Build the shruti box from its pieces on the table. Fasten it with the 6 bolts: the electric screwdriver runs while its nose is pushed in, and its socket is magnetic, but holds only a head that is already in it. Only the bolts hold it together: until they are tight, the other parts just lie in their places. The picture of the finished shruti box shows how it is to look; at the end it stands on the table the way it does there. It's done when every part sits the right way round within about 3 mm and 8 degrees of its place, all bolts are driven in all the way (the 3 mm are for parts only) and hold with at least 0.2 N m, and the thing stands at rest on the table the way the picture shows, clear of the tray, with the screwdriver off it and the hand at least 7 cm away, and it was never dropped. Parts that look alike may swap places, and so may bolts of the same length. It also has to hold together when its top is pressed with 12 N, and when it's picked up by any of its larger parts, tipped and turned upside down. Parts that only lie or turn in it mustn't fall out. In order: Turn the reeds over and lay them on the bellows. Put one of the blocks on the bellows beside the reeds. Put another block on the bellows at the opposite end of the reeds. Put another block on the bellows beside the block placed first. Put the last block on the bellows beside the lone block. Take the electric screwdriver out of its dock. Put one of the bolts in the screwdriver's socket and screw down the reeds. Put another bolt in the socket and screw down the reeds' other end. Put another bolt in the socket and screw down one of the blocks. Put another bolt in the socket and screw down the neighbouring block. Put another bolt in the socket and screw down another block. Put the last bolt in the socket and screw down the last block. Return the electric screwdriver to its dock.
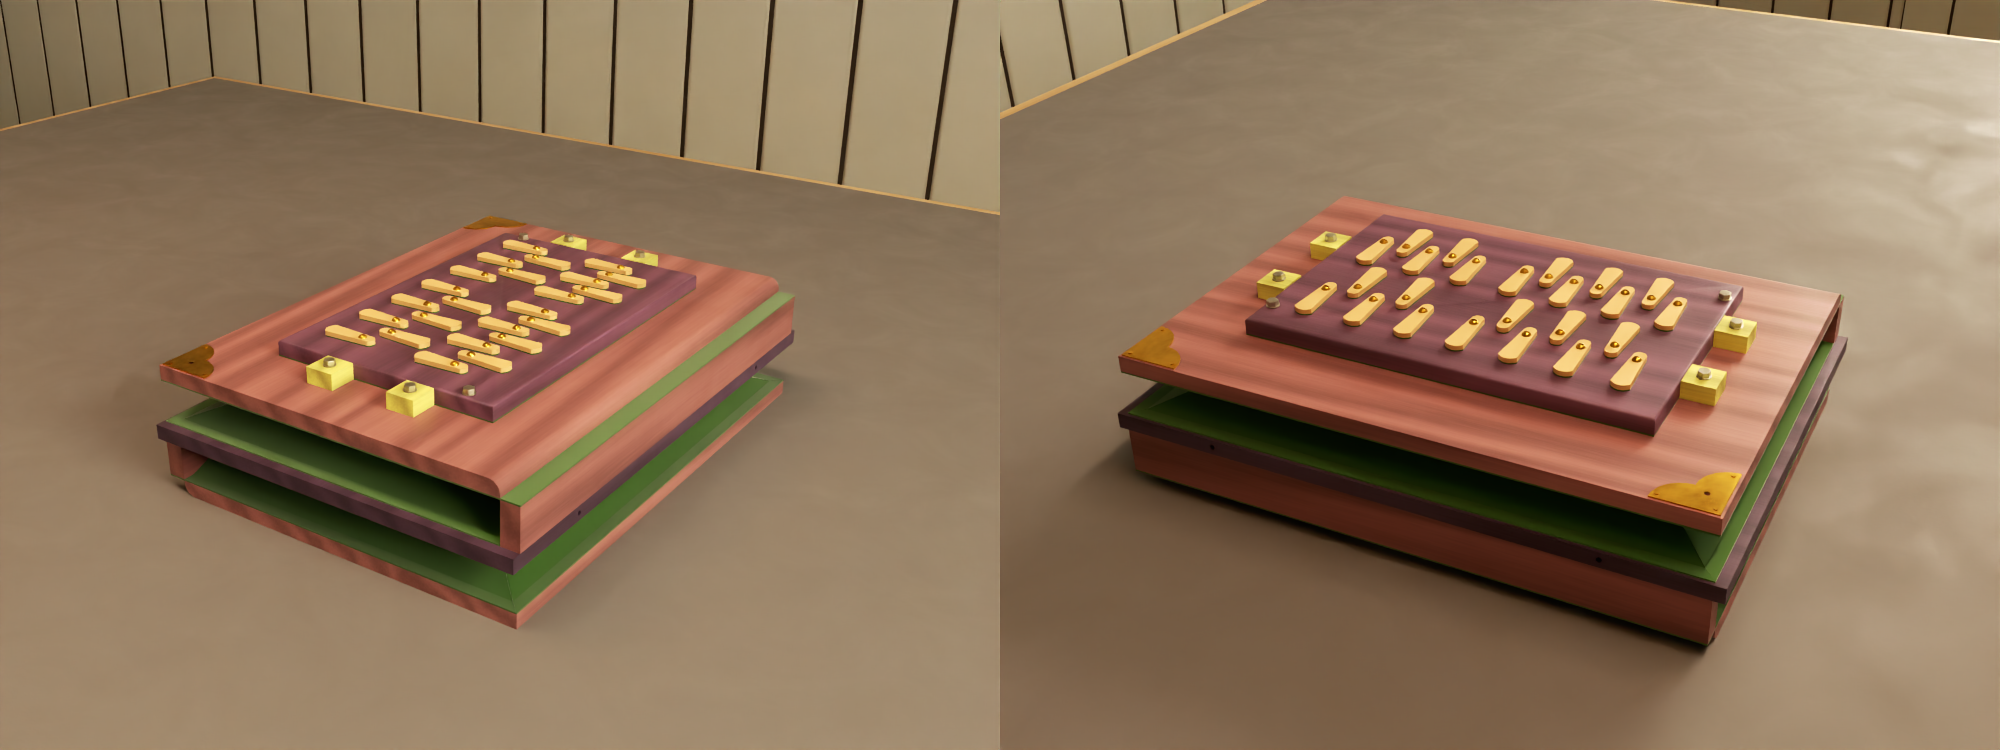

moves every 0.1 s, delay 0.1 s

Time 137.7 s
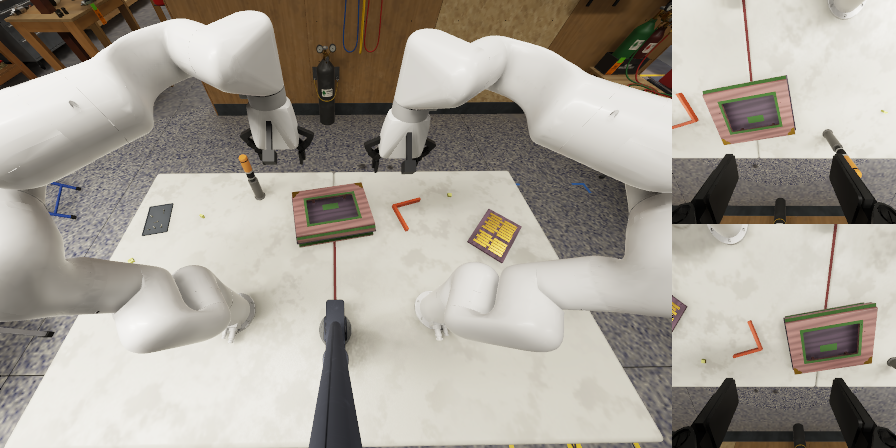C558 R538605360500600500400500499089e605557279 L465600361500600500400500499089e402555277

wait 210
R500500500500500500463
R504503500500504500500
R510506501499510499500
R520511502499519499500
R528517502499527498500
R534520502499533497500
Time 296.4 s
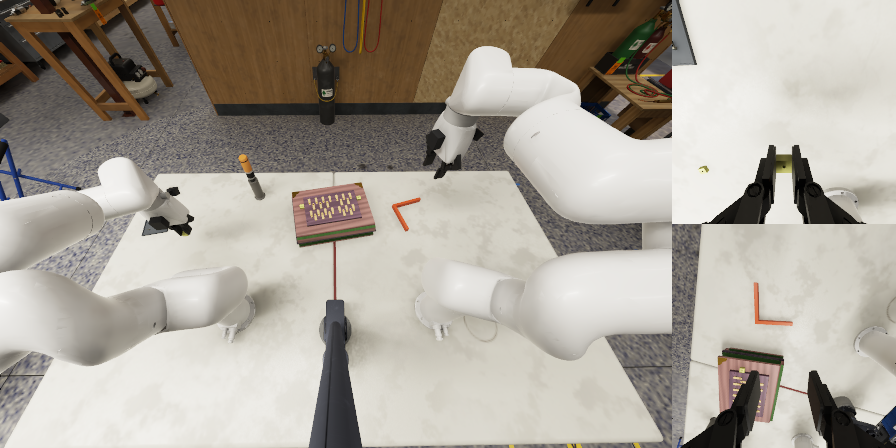C558 R572615371500600500535500407050e571557264 L372661345500600500599500514016e412558256

L551495511500515499500
L551497511500514499500
L551497511500514499500
L551497510500514499500
L553497511500515499500
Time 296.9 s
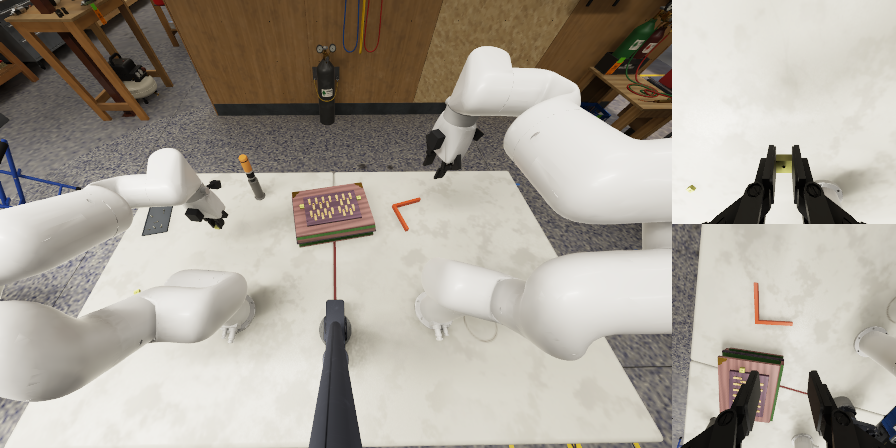C558 R572615371500600500535500407050e571557264 L400659351499600500599500487016e409561251

L552499511500515499500
L550499512500514499500e490493520
L550499512500514499500
L551499512500515499500
L552499512500515499500
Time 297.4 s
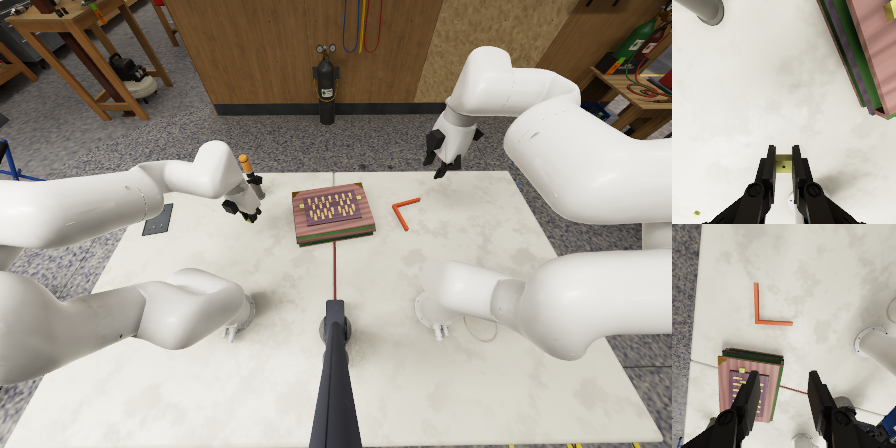C558 R572615371500600500535500407050e571557264 L427658357499600500592500460016e405558259

L552501512500514499500
L553502512500514499500
L553502511500515499500
L553502512501515499500
L551504512501514499500
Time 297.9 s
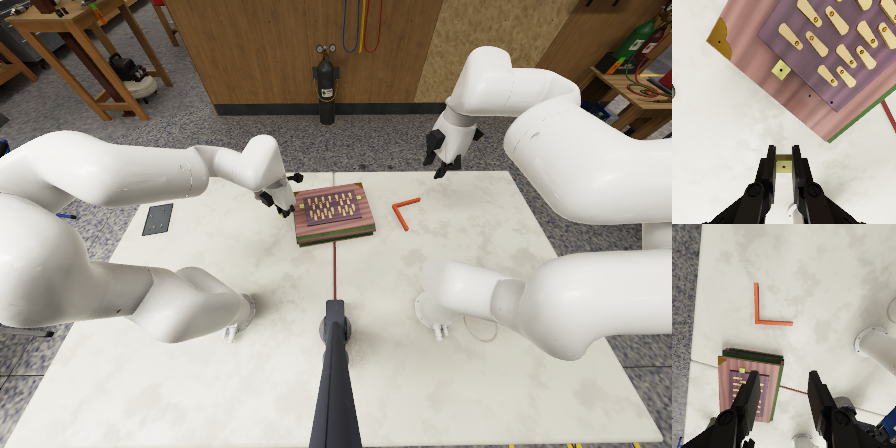C558 R572615371500600500535500407050e571557264 L456659363500600499577500437016e410554276

L550505511500514499500
L552504512500515500500
L551504512500514500500
L552505511500514499500
L551505511501514499500
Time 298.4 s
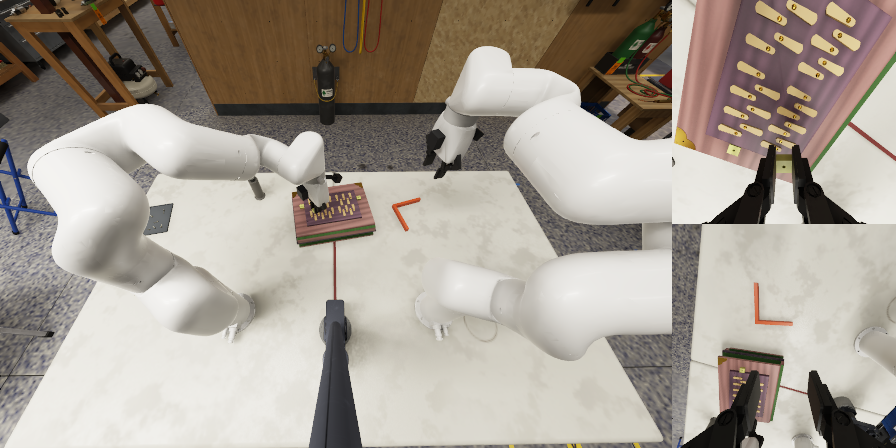C558 R572615371500600500535500407050e571557264 L484661369500600499557499418016e423554293

L552504511501514500500
L551505510500514500500
L550505510500514500500
L548505511500514499500
L546504510501514499500
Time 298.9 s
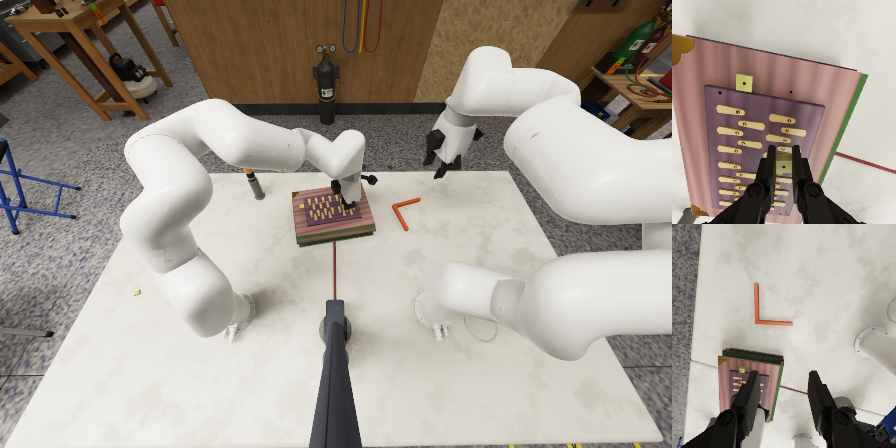C558 R572615371500600500535500407050e571557264 L512664375500600499534499406016e438560308

L538504509501511500500
L527502505500507500500
L515501503500504499500
hold
hold
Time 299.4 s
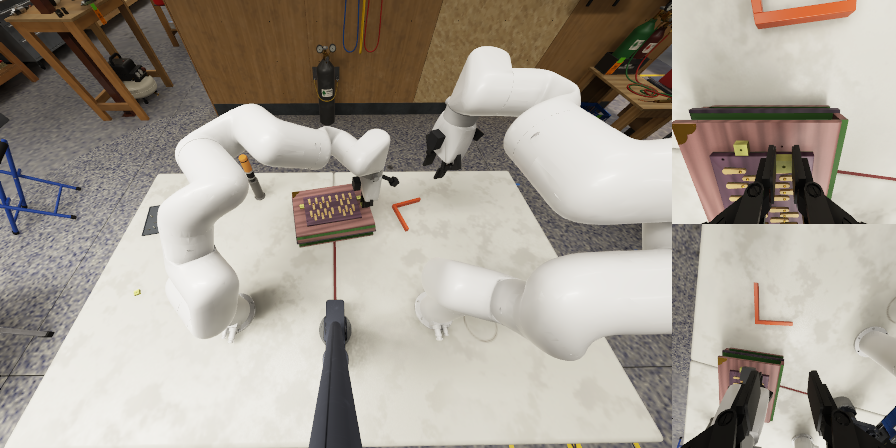C558 R572615371500600500535500407050e571557264 L527665378500600499519499402016e448568316

hold
hold
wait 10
L500502501
L500504501
L499505501
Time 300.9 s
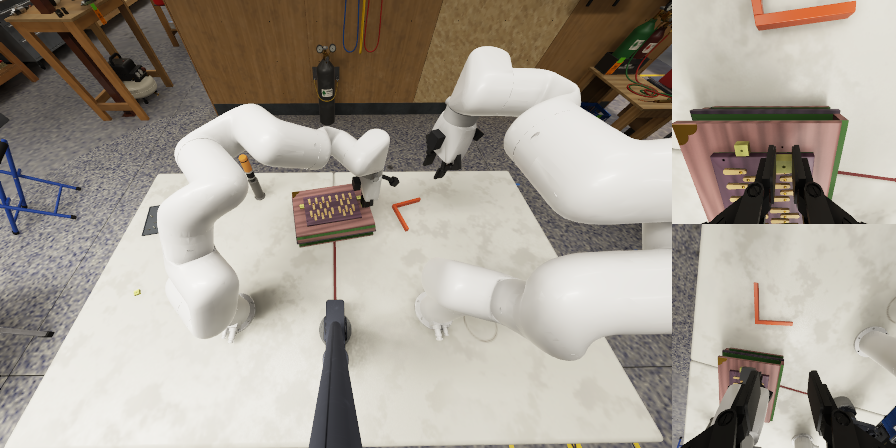C558 R572615371500600500535500407050e571557264 L527665378500600499519499402016e448568316

L499505501
L499505501
L499506500
L499505500
L499506500
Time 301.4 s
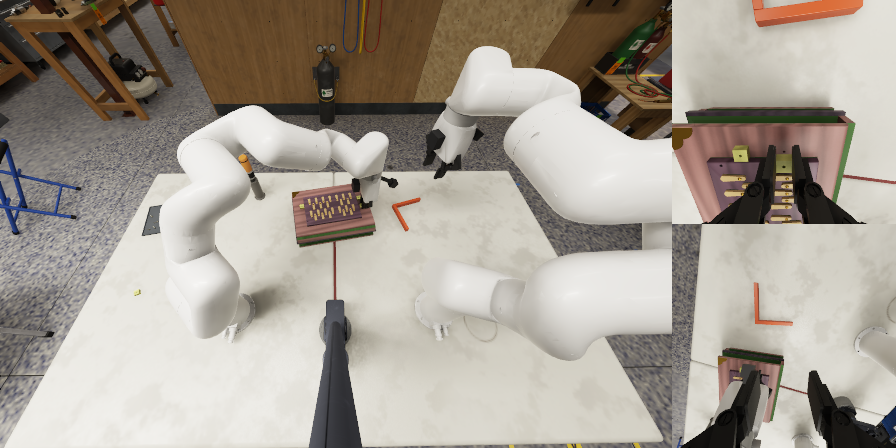C558 R572615371500600500535500407050e571557264 L527668379500600499519499402016e449569317

L500505500
L500504500
L500504500
L501505500
L501504500
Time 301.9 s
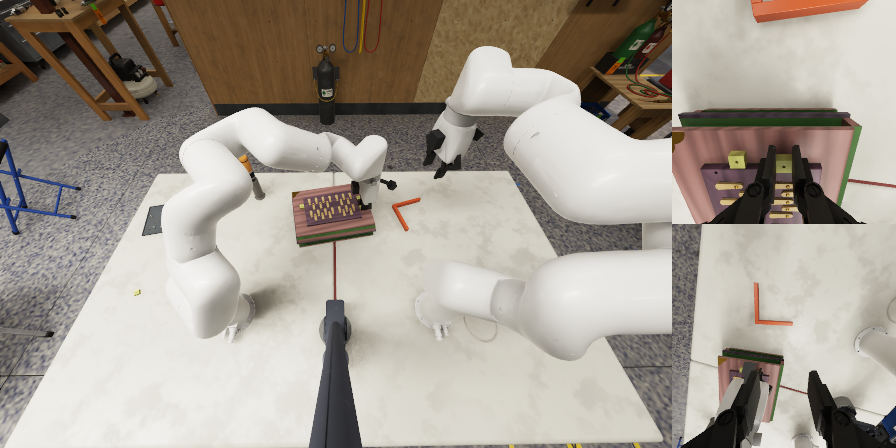C558 R572615371500600500535500407050e571557264 L526671379500600499519499402016e449570317

L500503500
L500502500
L499503500
L500504500
L500500500
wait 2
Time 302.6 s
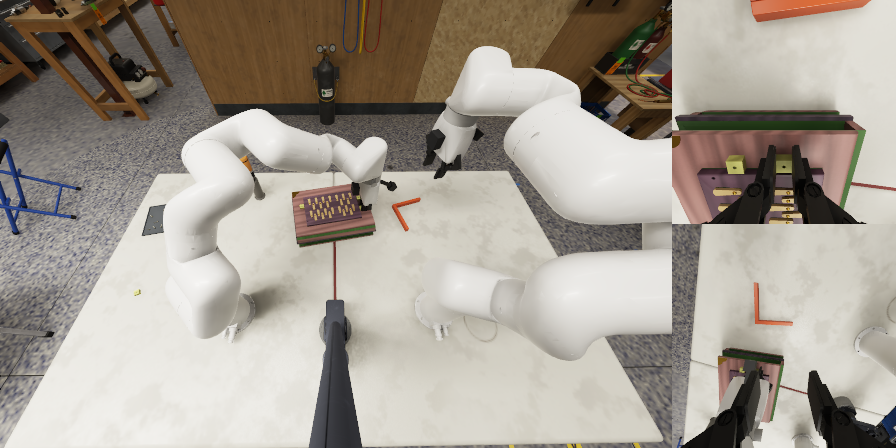C558 R572615371500600500535500407050e571557264 L527672379500600499519499402016e449570318

hold
hold
hold
hold
hold
hold
hold
hold
hold
hold
hold
hold
L499500499
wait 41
L500500500500500500515
L500500500500500500508
hold
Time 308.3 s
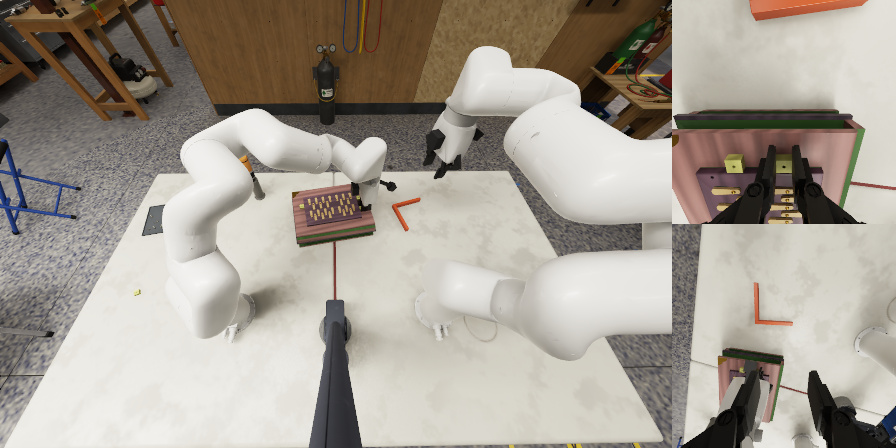C558 R572615371500600500535500407050e571557264 L526672378500600499519499402017e449570317

hold
L500498500
L500491500
L498482500500499500503
L491473497500496500500
